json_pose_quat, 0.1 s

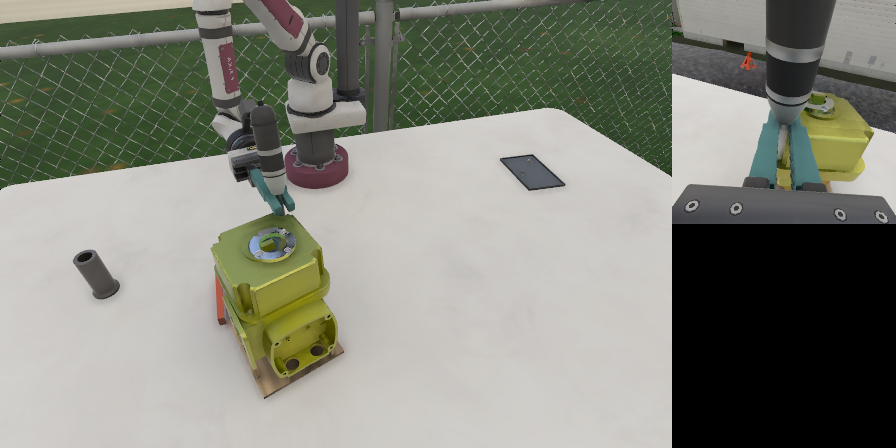R 399 -116 208, 95 27 -14, 28 -96 4, 10. Camera 866 -125 561, -74 15 -65, 22 97 -4
{"arm": {"position": [0.399, -0.116, 0.208], "rotation": [0.075, -0.746, -0.120, -0.650], "gripper": 0.010}}

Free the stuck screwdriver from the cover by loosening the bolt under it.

{"arm": {"position": [0.399, -0.116, 0.206], "rotation": [0.075, -0.747, -0.120, -0.650], "gripper": 0.000}}
